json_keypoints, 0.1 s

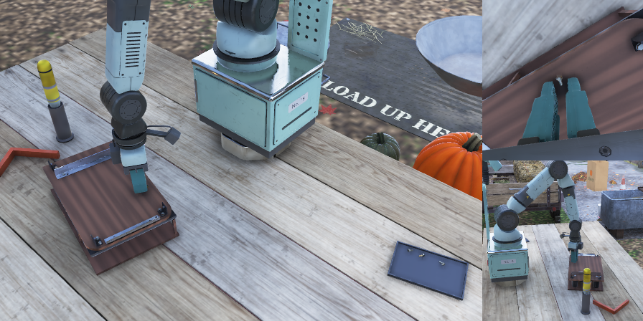R 380 -14 91, 0 0 -100, 57 82 0, 14. Camera 835 708 871, -56 -51 -66, -67 75 -1
{"arm": {"points": [380.1, -13.8, 210.9, 370.2, -27.7, 90.9, 389.7, 0.3, 90.9]}}

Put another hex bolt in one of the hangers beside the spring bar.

{"arm": {"points": [379.3, -13.0, 210.9, 370.2, -27.7, 91.0, 389.6, 0.4, 90.9]}}
